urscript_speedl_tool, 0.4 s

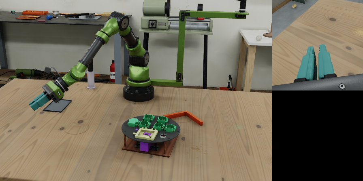R -414 565 1283, -75 48 -45, -52 -3 85, 10. Camera 1466, 0 36 93, 100 -1 0

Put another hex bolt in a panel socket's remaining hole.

speedl(in_tool([-0.084, 0.215, -0.025, -0.03, -0.48, 0.27]), a=5)
rq_move(228)
